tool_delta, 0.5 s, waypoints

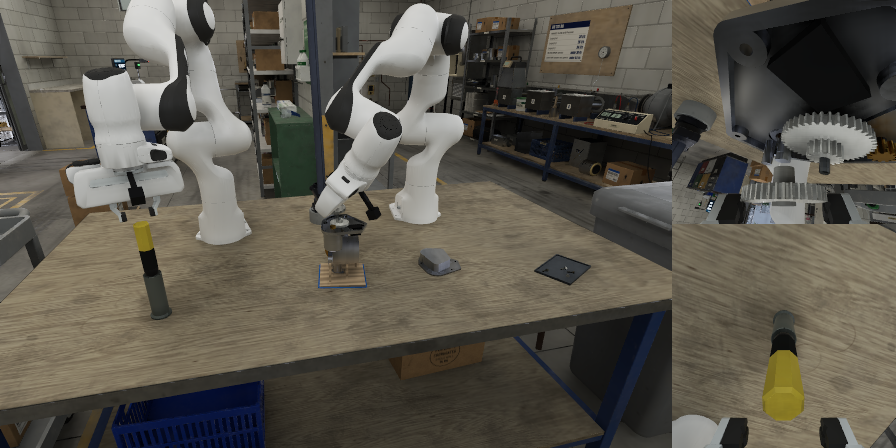R -427 302 757, 0 100 0, -84 0 -54, 46. L -3 355 939, -40 80 44, -55 18 -81, 49. Camera 1325, 0 40 92, 100 1 0

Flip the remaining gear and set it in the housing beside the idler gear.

R500500500 L503499505500500500490
